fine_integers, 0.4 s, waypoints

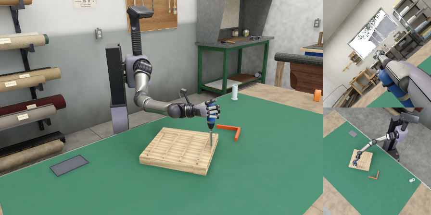R 349 -762 257, 99 9 13, 9 -100 4, 0, tips 55 80 67, 19 48 78, 4 45 77, -11 44 75. Base. Camera -26 -1727 654, 12 92 -37, 99 -14 -4
34906,-76161,25739,-20362,-1361,-23344,0,5545,7958,6694,1921,4760,7830,420,4455,7684,-1087,4437,7518,0,0,0

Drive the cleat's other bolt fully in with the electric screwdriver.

34915,-76186,25670,-20347,-1357,-23354,0,5464,8050,6775,1855,4709,7688,420,4381,7405,-1046,4388,7331,-13,-4,-1
